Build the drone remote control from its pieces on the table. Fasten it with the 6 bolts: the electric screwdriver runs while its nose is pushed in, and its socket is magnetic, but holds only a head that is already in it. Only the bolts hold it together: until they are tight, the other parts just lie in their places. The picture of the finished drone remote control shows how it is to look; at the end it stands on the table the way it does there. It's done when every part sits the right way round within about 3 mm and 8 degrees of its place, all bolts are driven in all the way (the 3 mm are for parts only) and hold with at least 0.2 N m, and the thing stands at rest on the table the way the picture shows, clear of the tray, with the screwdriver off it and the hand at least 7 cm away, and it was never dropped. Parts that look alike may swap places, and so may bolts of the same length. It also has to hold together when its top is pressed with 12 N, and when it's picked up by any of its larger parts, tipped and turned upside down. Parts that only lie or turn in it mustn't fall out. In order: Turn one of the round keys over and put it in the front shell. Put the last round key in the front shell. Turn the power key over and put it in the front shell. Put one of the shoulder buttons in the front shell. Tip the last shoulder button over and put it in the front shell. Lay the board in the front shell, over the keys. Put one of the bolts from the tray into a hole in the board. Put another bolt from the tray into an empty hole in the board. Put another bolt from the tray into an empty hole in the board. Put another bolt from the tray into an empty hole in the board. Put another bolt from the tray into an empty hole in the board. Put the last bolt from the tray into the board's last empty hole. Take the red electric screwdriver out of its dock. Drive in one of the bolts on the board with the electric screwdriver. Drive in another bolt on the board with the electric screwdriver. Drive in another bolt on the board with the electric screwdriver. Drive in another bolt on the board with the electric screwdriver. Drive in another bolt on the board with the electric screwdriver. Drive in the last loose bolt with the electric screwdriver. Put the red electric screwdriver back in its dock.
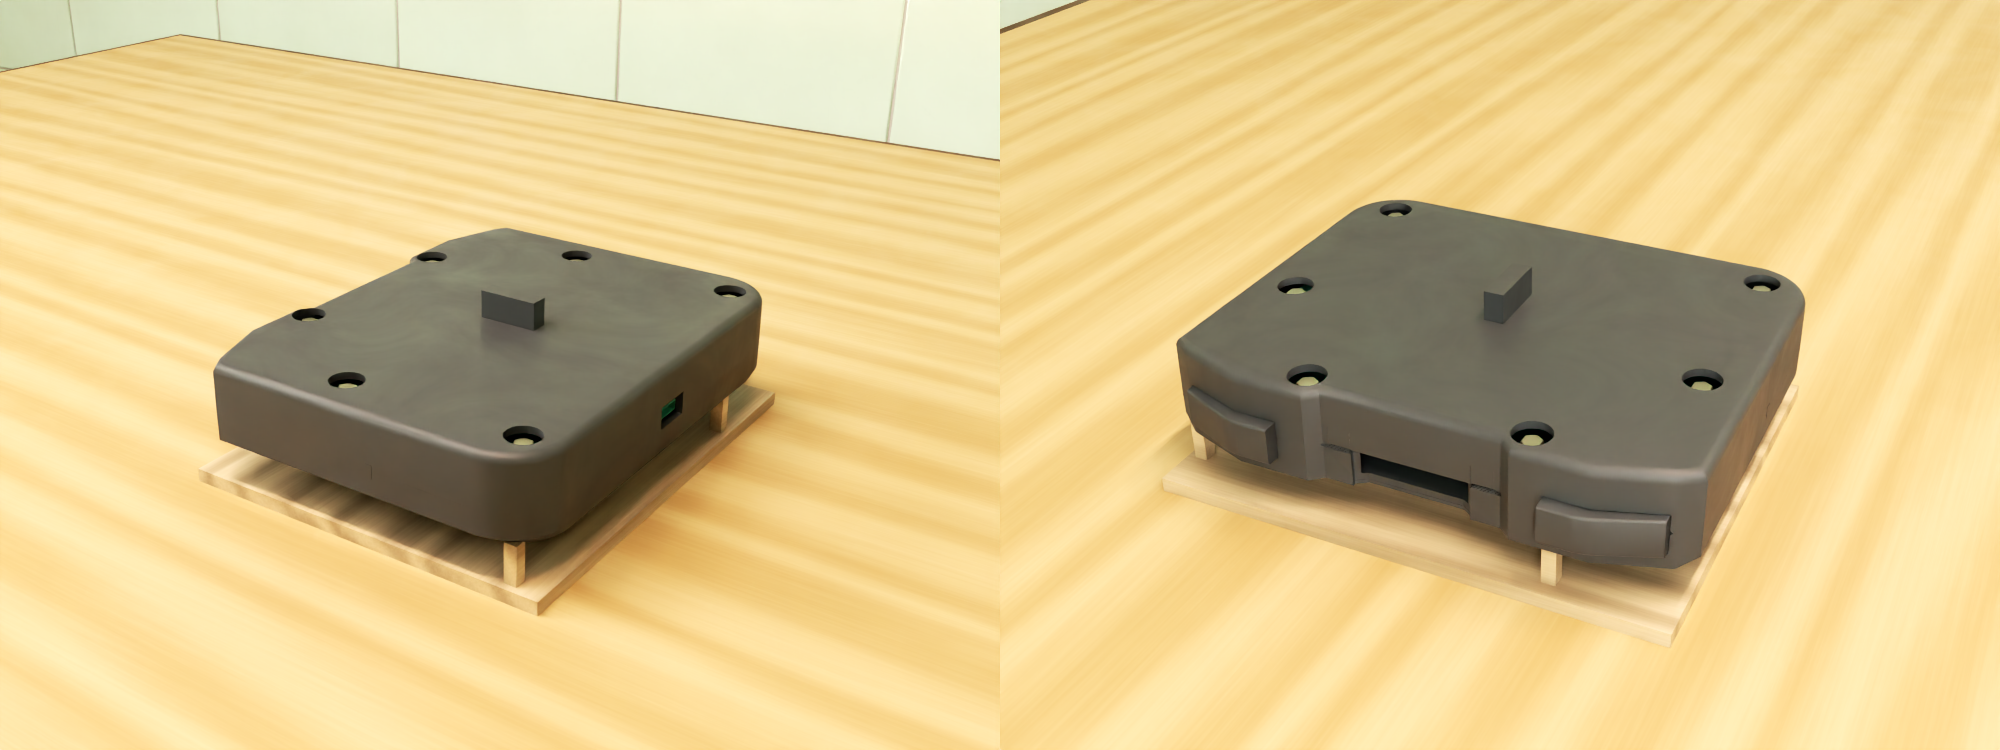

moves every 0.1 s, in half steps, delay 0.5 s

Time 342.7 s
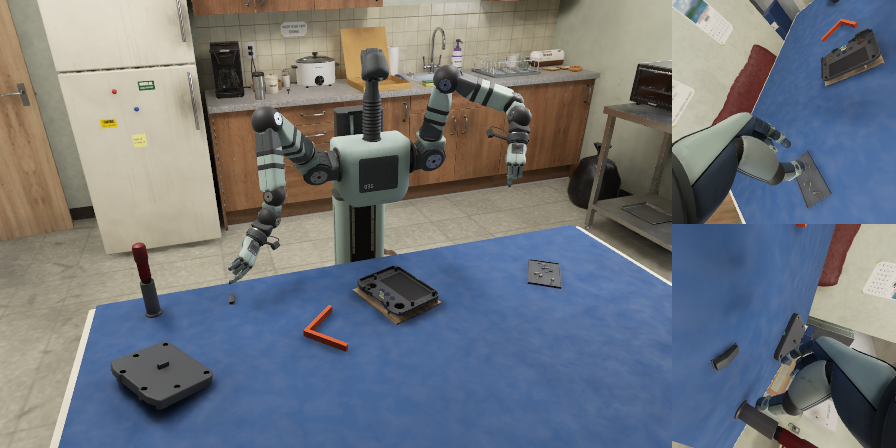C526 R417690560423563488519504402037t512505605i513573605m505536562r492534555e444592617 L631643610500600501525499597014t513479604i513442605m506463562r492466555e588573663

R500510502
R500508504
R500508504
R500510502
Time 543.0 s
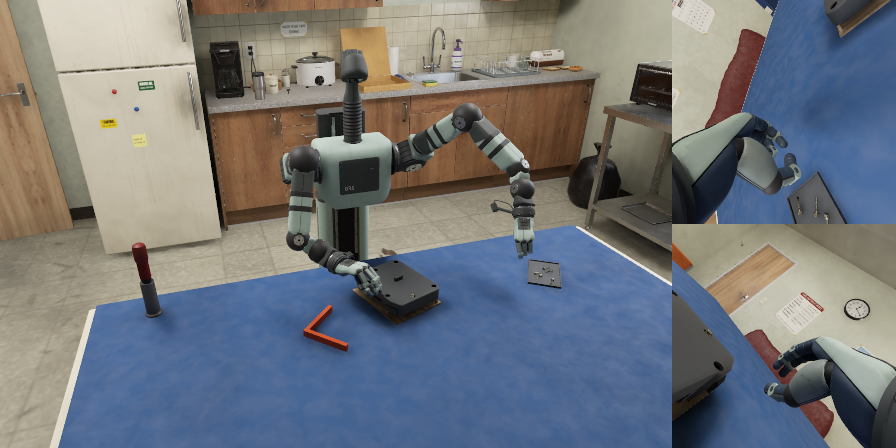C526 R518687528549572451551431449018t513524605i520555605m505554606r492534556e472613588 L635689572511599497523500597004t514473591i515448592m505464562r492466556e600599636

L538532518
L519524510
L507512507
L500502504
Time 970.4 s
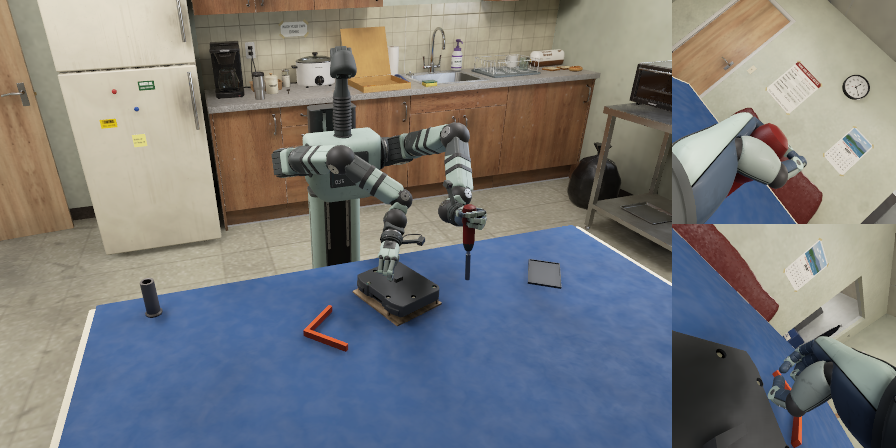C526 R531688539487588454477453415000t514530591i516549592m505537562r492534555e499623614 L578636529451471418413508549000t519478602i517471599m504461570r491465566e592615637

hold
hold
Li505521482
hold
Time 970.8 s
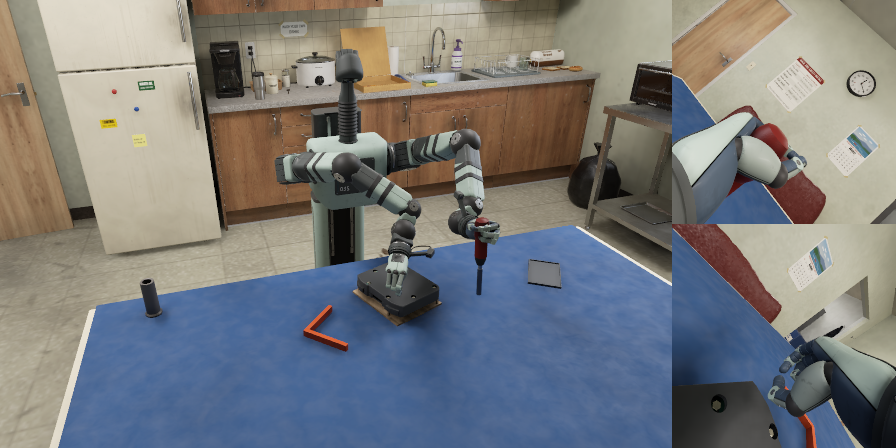C526 R535690525487588455477453415000t514530591i516549592m505537562r492534555e502623601 L582638515451472418413508549000t519478602i517471599m504461570r491465566e595614624

hold
hold
hold
hold
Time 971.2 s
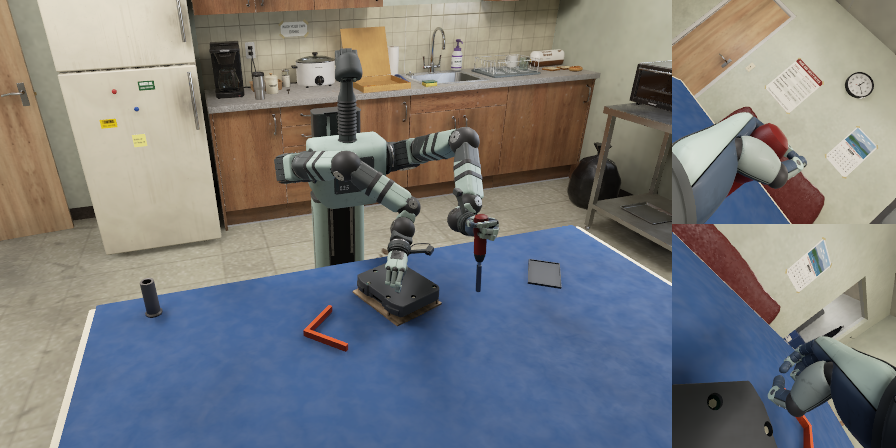C526 R534689527487588455477453415000t514530591i516549592m505537562r492534555e502623600 L581636517451472418413508549000t519478602i517472599m504461570r491465566e595614623

hold
hold
hold
hold
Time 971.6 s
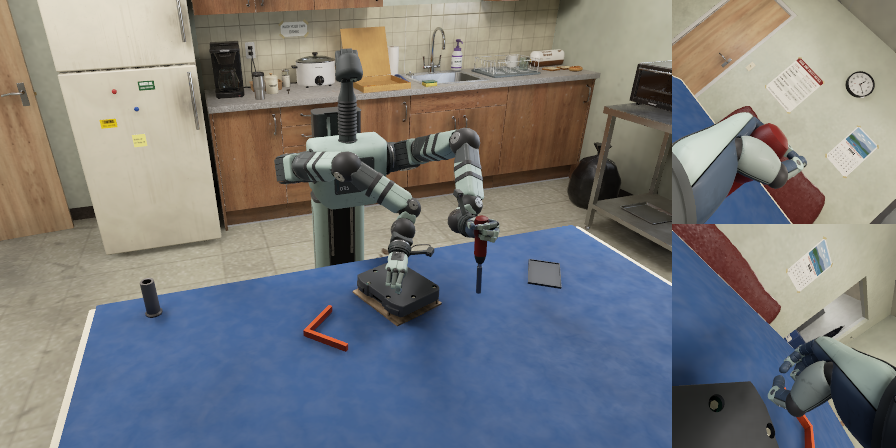C526 R534689526487588455477453415000t514530591i516549592m505537562r492534555e502623600 L581637516451472418413508549000t519478602i517472599m504461570r491465566e595614623

Lt497479494
hold
hold
Li505521482
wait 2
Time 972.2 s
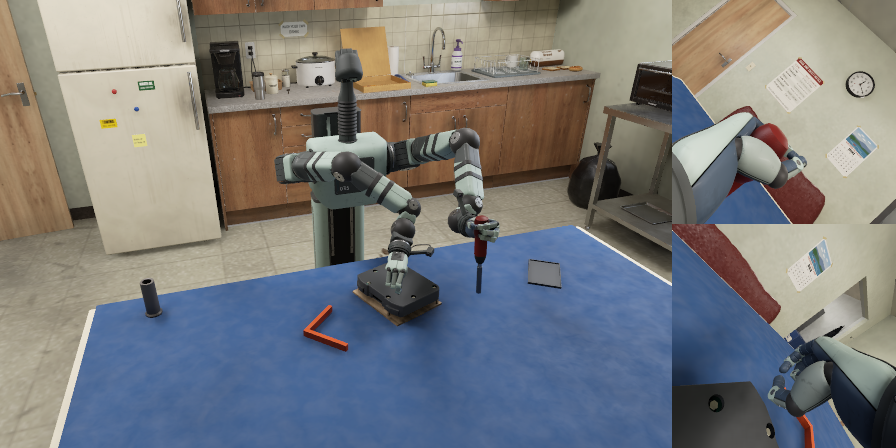C526 R534689526487588455477453415000t514530591i516549592m505537562r492534555e502623600 L581637516451472418413508549000t519478602i517472599m504461570r491465566e595614623

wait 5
R498498504500494500500
R497498506500482500500
R497498508500472500500e460472480
R497496510500468500500e446472473
R497496510500464498500
R497496510500462498500 Li505521482
R497498512500464500500
R497498514500464498500
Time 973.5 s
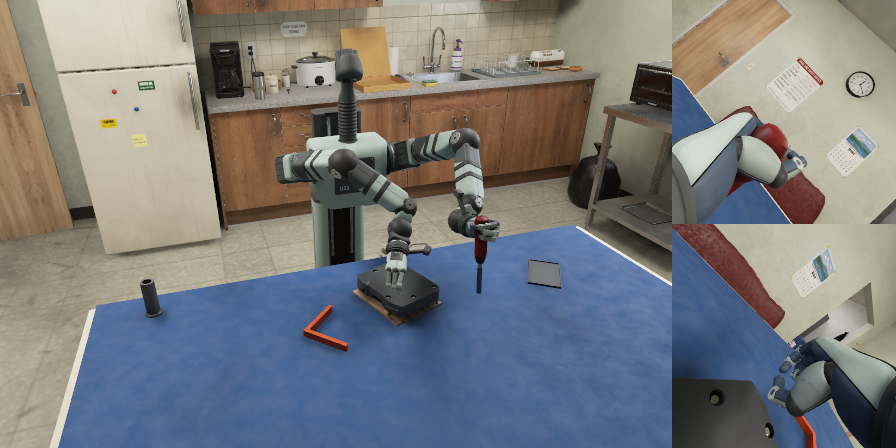C526 R535689527491588454485453413000t514530591i516549592m505537562r492534555e500621599 L582637516451472418413508549000t519478602i517472599m504461570r491465566e595614623

R497498512500464498500
R497498508502462500500
R497498508502462500500
R497496510500464498500
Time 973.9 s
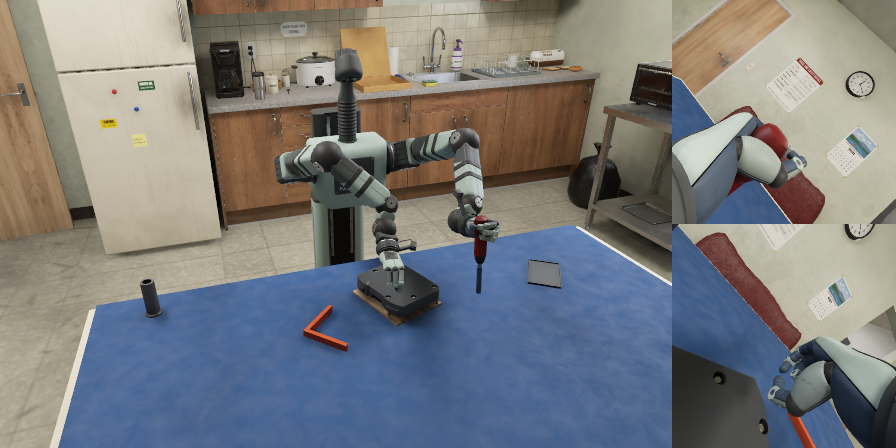C526 R535689528504588453509453412000t514530591i516549592m505537562r492534555e488613595 L581637516451472418413508549000t519478602i517472599m504461570r491465565e595614623

R499498510500464498500
R499498508500462500500
R499498508500462500500
R501496510500462498500
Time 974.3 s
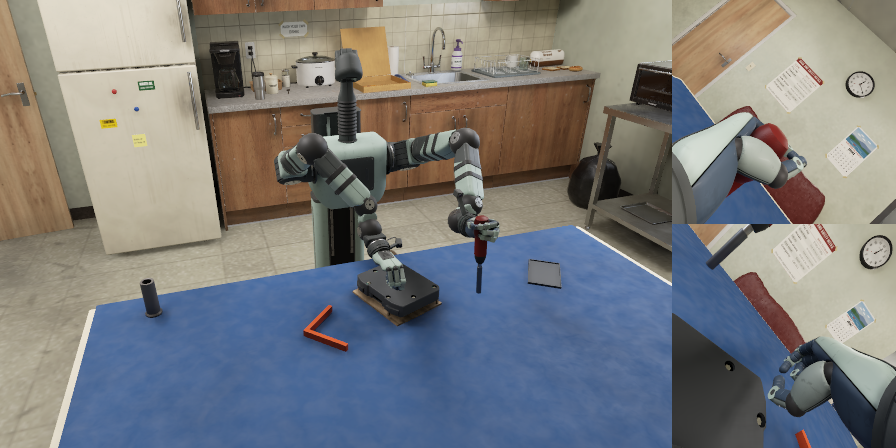C526 R535689530516589456533453418000t514530591i516549592m505537562r492534555e478607593 L581637516451472418413508549000t519478602i517472599m504461570r491465565e595614623

R501496510500462498500
R501498508500464498500
R501500510502464500500 Li505521482
R501498510500462500500
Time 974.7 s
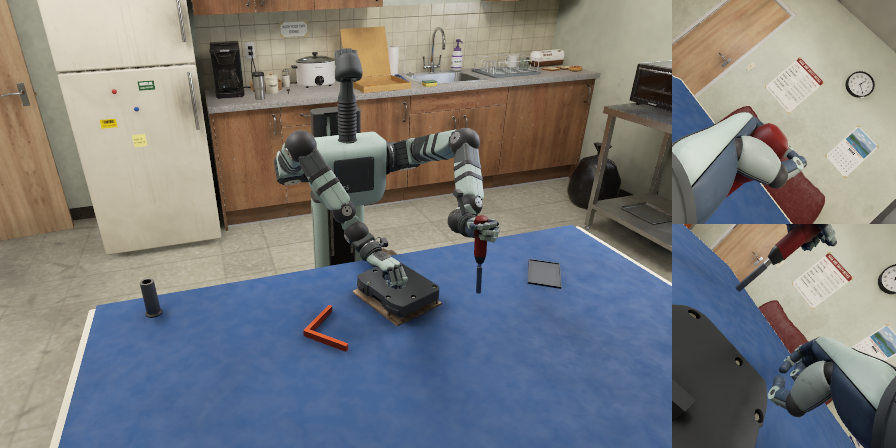C526 R535689532528589462554453430000t514530591i516549592m505537562r492534555e470604593 L581637516451472418413508549000t519478602i517472599m504461570r491465565e595614623

R501498508500462498500
R501498508500464498500
R501500510500464500500
R499500510500462500500
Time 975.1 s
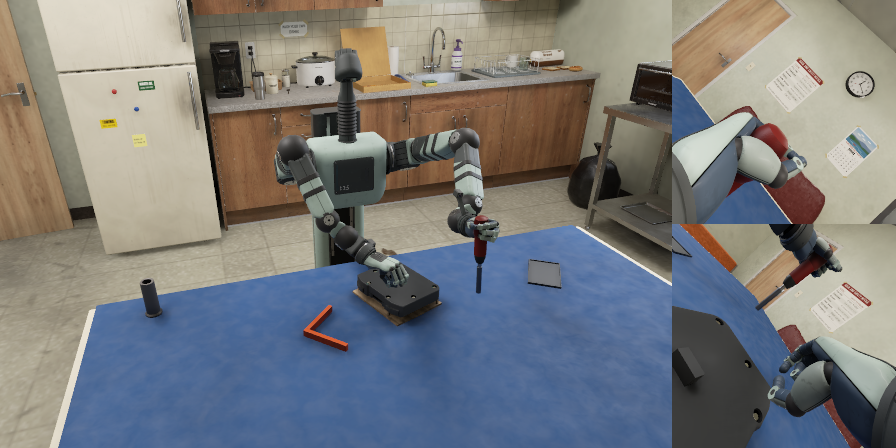C526 R536689534537588472571453448000t514530591i516549592m505537562r492534555e464606590 L581637516451472418413508549000t519478602i517472599m504461570r491465565e595614623

R499500510502464500500
R501500510502464500500
R503500510500464500500
R503500510500464500500
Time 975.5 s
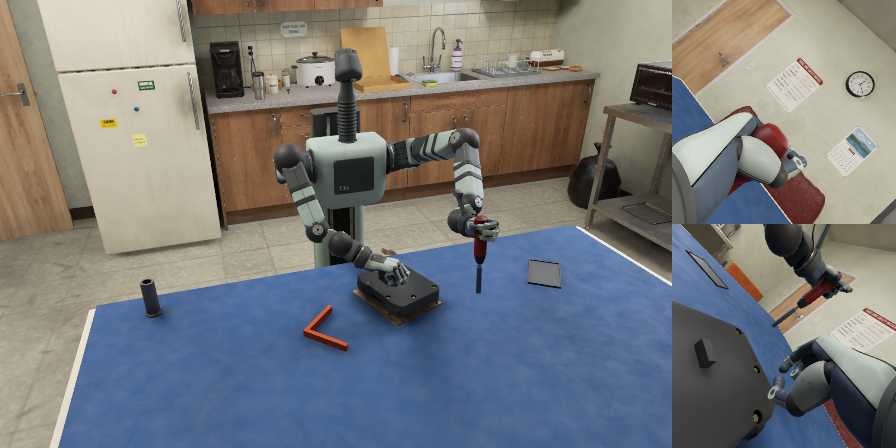C526 R537689536544588484583453470000t514530591i516549592m505537562r492534555e461611587 L581637516451472418413508549000t519478602i517472599m504461570r491465565e595614623

R505500513500464498500
R505504515500464498500
R500510516500472500500
R500514516500484500500 Li505521482
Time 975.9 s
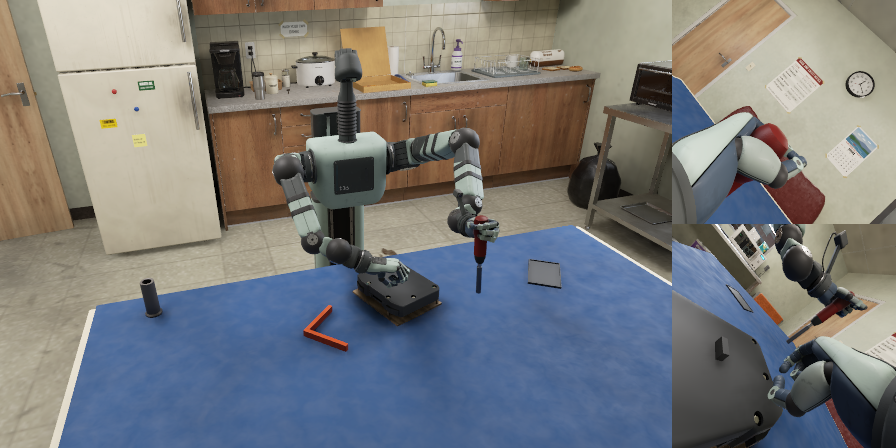C526 R537689538546589497589454494000t514530591i516549592m505537562r492534555e461619584 L581637516451472418413508549000t519478602i517472599m504461570r491465565e595614623

R501510514
R501504510500498500500
R499498506
hold
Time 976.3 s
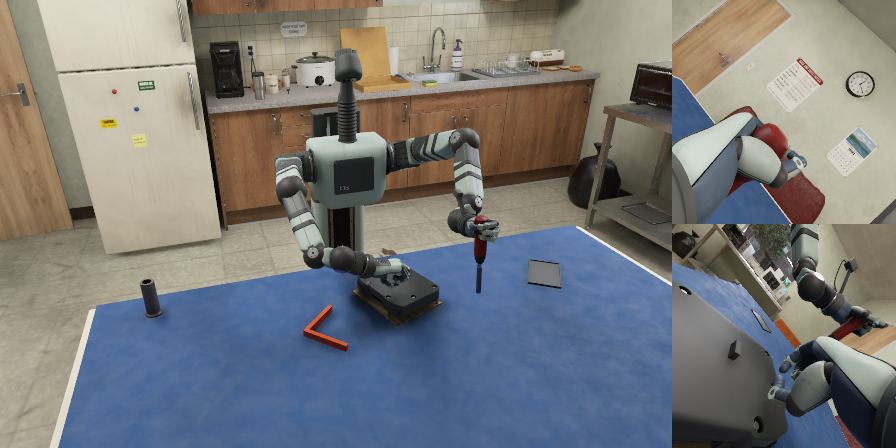C526 R538690541546589509587453518000t514530591i516549592m505537562r492534555e462634581 L581637516451472418413508549000t519478602i517472599m504461570r491465565e595614623

hold
hold
hold
hold
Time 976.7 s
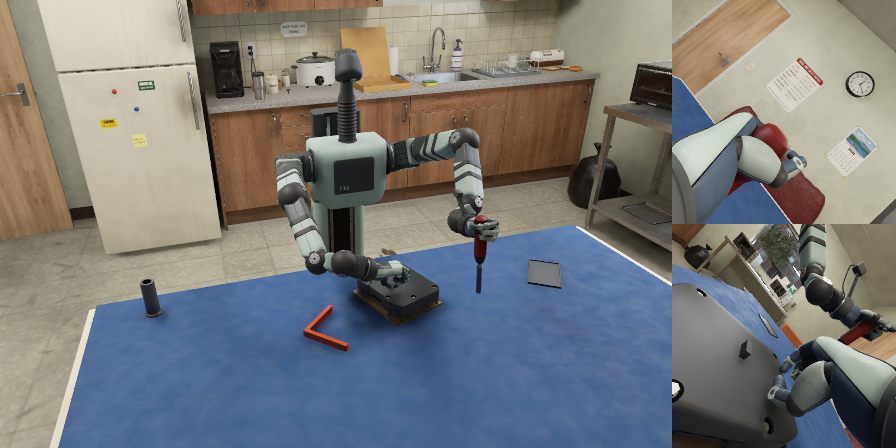C526 R539692543545589512586454522000t514530591i516549592m505537562r492534555e463639580 L581637516451472418413508549000t519478602i517472599m504461570r491465565e595614623

hold
hold
hold
hold
Li505521482
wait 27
Li505521483
hold
Li505521482
Li506523480
hold
hold
Li505521482
hold
hold
hold
hold
hold
Lt498479494
hold
R500504502 L491498507502500500500i505521482
R500514498 L481500512504500500500
R500514500 L465500525
L450502537
L437502548
L431500551
L431498551
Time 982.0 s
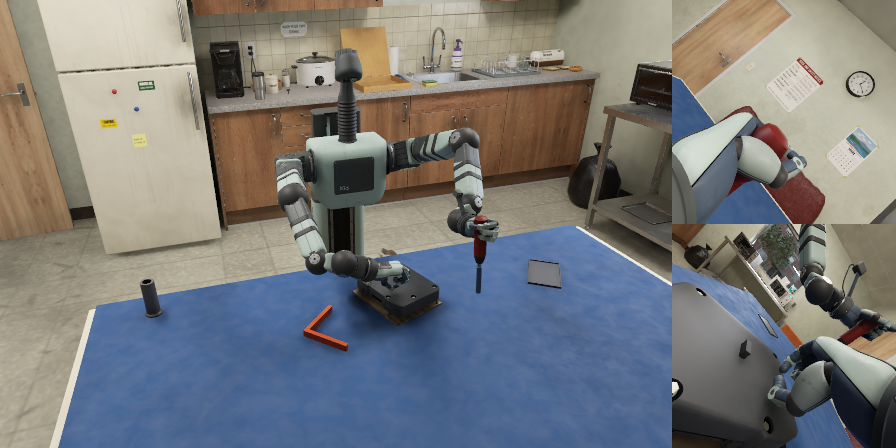C526 R539693542545589512586454522000t514530591i516549592m505537562r492534555e463640580 L581637517451472418413508549000t519478602i517472599m504461570r491465565e595614623

L433500552
L432502554
L432500554
L432500554
